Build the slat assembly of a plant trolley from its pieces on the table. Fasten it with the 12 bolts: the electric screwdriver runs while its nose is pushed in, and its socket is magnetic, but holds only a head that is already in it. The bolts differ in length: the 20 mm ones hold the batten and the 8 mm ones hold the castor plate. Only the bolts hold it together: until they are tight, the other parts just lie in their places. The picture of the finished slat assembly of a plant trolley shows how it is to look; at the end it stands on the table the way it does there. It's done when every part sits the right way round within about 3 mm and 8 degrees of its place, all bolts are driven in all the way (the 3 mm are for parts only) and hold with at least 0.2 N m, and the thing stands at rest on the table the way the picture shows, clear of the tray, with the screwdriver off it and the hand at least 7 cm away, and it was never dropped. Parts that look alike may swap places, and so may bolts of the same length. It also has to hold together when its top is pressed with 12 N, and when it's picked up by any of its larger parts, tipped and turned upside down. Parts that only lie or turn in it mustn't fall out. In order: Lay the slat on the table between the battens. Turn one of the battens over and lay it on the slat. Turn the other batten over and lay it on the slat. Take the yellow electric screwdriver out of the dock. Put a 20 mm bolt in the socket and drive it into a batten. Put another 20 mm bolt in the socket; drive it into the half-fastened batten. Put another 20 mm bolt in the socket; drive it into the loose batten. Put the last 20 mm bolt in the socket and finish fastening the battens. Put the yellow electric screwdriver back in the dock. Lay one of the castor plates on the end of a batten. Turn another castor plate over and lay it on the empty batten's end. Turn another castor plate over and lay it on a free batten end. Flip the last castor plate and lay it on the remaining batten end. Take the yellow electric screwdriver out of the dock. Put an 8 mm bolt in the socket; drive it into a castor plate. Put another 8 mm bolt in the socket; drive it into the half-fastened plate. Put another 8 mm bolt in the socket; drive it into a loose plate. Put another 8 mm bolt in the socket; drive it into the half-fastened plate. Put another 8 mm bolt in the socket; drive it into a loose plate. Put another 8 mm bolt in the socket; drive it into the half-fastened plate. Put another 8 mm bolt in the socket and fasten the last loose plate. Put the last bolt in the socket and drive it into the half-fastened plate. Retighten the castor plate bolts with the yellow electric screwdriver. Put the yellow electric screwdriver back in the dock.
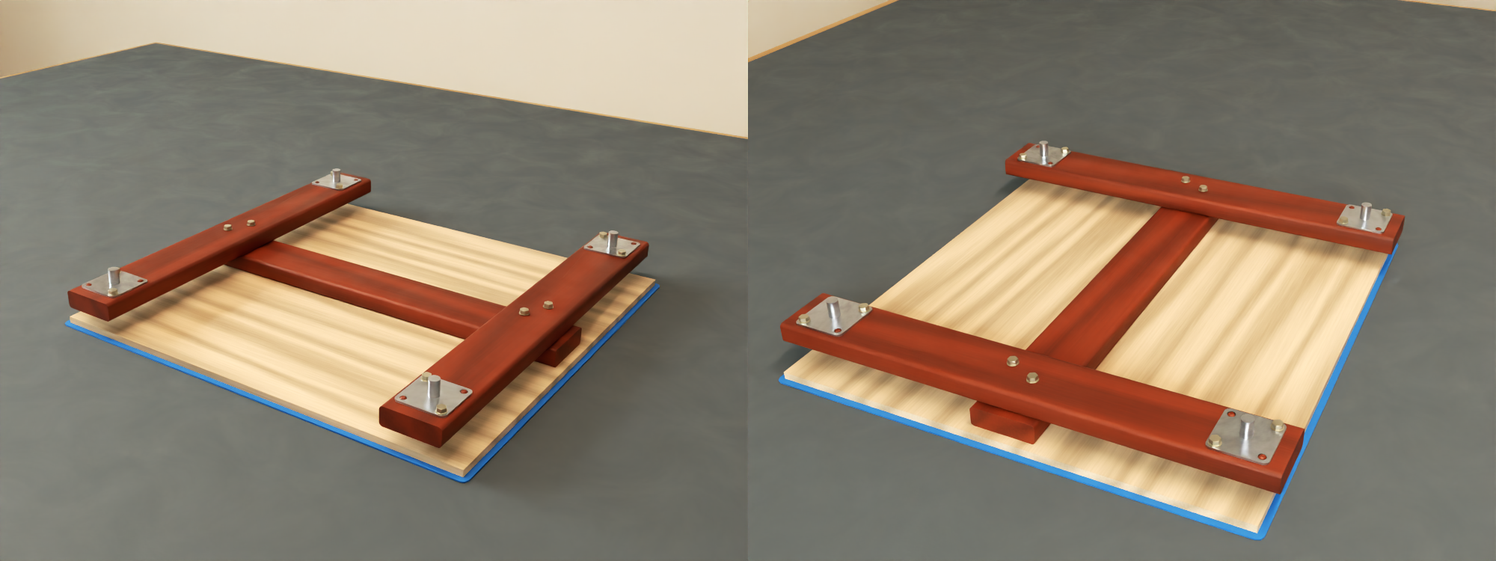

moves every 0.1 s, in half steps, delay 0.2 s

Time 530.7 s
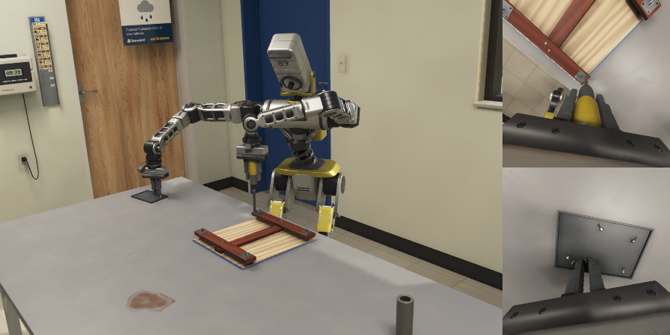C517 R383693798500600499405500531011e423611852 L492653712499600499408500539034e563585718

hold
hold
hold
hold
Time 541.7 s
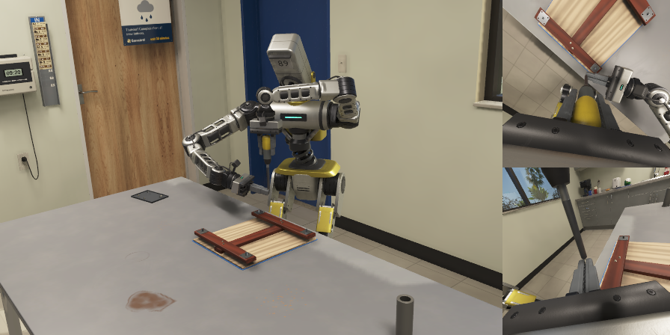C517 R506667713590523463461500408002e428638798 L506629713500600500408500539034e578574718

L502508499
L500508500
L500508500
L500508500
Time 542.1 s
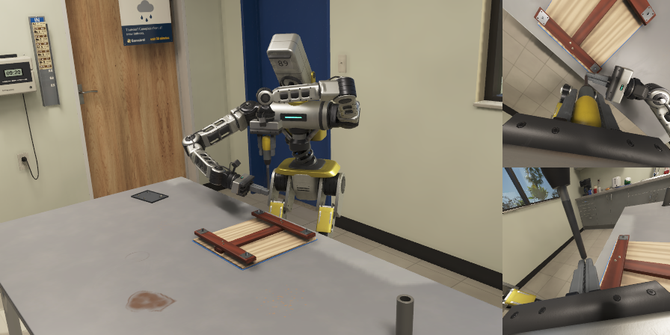C517 R506667713590524463461500408002e428638797 L506630713499600500408500539034e578574718

L502508499
hold
hold
hold
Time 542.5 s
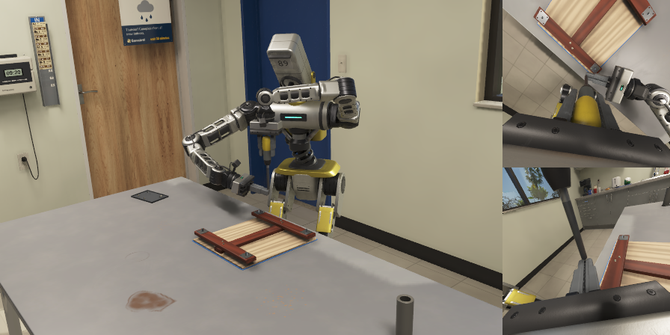C517 R506667713590524462461500408002e428638797 L506630712500600500408500539034e578574718

hold
hold
hold
hold
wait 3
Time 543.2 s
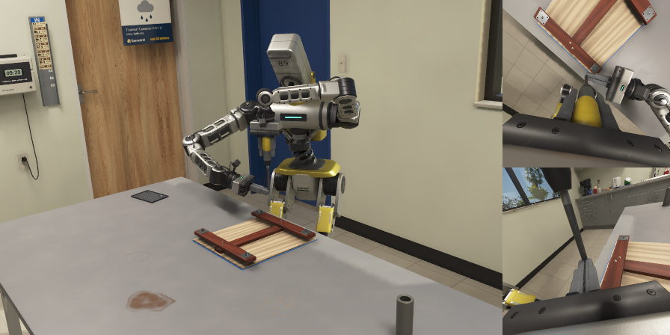C517 R506667712590524463461500408002e428638797 L506631712500600500408500539034e578574718

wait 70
L500504500
R500498500499500498515 L500502500
R500498500499500498509 L500500500
L500498500
R500504503
hold
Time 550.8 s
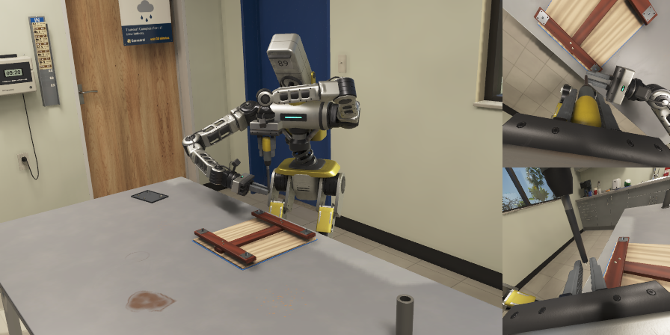C517 R506666712590523462461500408011e428638797 L506631712500600500408500539034e578574718

R491500504
R480496510
R463498520501498504500
R447502529500498510500
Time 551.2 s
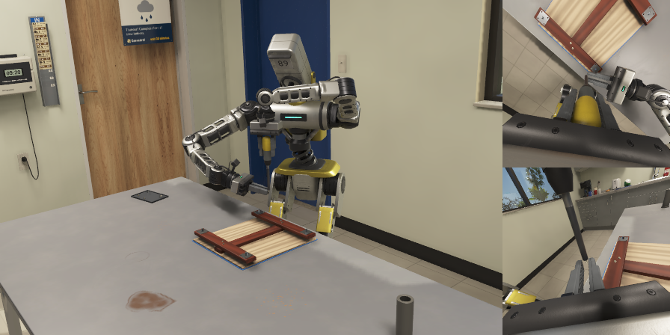C517 R505666713590523462461500408011e428638798 L506630712500600500408500539034e578574718

R431506541500498520500
R421510555500496527500
R415514560501494532500 L505500494
R412514556501494532500e480454557 L511502485
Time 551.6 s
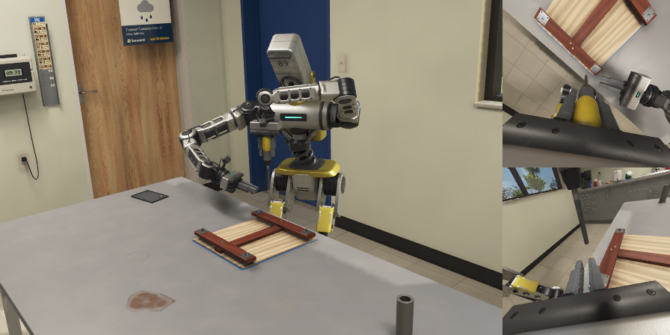C517 R495666719588530463462497407011e424633806 L506630712500600500408500539034e578574718

R413516554501494532500 L523508464
R413520554501494532500 L536512444
R414518555502492530500 L545516430
R415514557502492530500 L552516425
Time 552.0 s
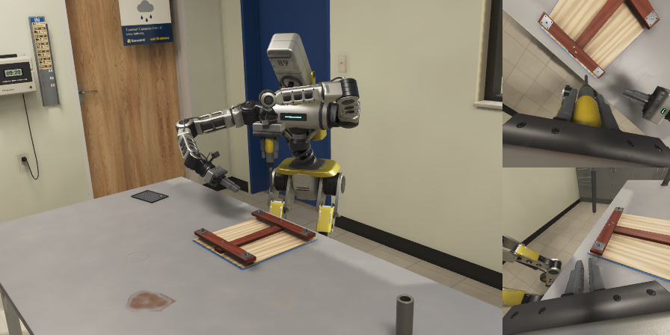C517 R474670732579552467468488406011e419624818 L510632707500600500408500539034e580575717

R414514558502490530500 L557518422e539516489
R413514561502490530500 L557518422
R411516557504490532500 L556518420
R410516556504490532500 L556518420
